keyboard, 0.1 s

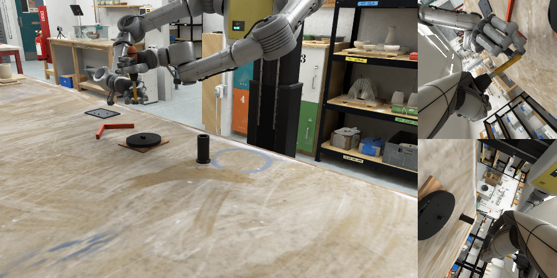R -257 298 1162, 20 20 -96, 98 -7 19, 0, tips 19 46 122, 20 57 123, 7 48 68, -11 47 60. L -298 180 1108, -67 10 -73, 73 -9 -68, 0, tips 22 -64 115, 22 -41 73, 6 -40 73, -10 -36 68. Base. Camera 457, 0 35 94, 100 -1 0

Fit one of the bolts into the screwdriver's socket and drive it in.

L> a1 w1 e1
